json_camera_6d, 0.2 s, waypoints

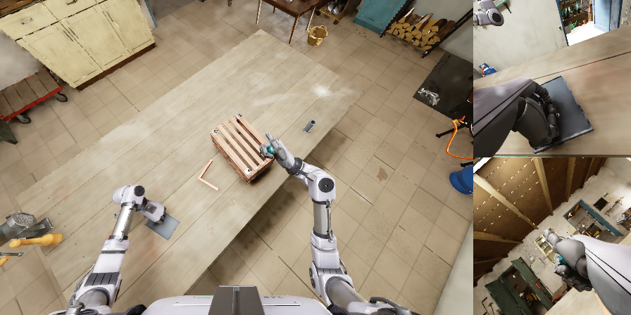R 57 -15 519, -99 12 -9, -12 -99 4, 0, tips 68 94 80, 21 32 66, 5 29 60, -10 27 56, -27 38 70. L -398 316 809, -9 53 84, -91 -38 15, 0, tips 16 -40 108, 21 -52 109, 5 -44 69, -11 -41 61, -27 -39 55. Base. Head 0 69. Camera 869, 0 -36 -93
{"right": {"position": [0.057, -0.015, 0.519], "rotation": [0.082, -0.046, -0.996, -0.120, -0.992, 0.036], "gripper": 0.000, "thumb": [0.068, 0.094, 0.080], "index": [0.021, 0.032, 0.066], "middle": [0.005, 0.029, 0.060], "ring": [-0.010, 0.027, 0.056], "little": [-0.027, 0.038, 0.070]}, "left": {"position": [-0.398, 0.316, 0.809], "rotation": [-0.398, 0.755, -0.521, -0.913, -0.380, 0.146], "gripper": 0.000, "thumb": [0.016, -0.040, 0.108], "index": [0.021, -0.052, 0.109], "middle": [0.005, -0.044, 0.069], "ring": [-0.011, -0.041, 0.061], "little": [-0.027, -0.039, 0.055]}, "base": [0.000, 0.000, 0.000], "head": [-0.001, 1.202]}

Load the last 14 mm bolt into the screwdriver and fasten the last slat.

{"right": {"position": [0.057, -0.016, 0.518], "rotation": [0.081, -0.039, -0.996, -0.121, -0.992, 0.029], "gripper": 0.000, "thumb": [0.064, 0.095, 0.080], "index": [0.021, 0.034, 0.064], "middle": [0.005, 0.033, 0.059], "ring": [-0.010, 0.030, 0.052], "little": [-0.027, 0.039, 0.066]}, "left": {"position": [-0.398, 0.314, 0.804], "rotation": [-0.393, 0.757, -0.523, -0.916, -0.376, 0.144], "gripper": 0.000, "thumb": [0.016, -0.042, 0.107], "index": [0.021, -0.049, 0.108], "middle": [0.005, -0.044, 0.068], "ring": [-0.011, -0.041, 0.061], "little": [-0.027, -0.039, 0.055]}, "base": [0.000, 0.000, 0.000], "head": [-0.001, 1.201]}
